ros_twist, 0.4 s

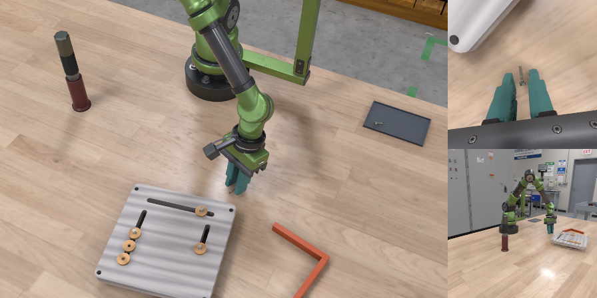R 300 198 19, 19 -8 -98, -38 -93 0, 20. Camera 917 466 957, -57 -28 -77, -44 90 1

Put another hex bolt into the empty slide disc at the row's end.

twist: {linear: {x: -0.003, y: -0.003, z: 0.010}, angular: {x: -0.28, y: -0.64, z: 0.01}}
gripper: {position: 0.022}
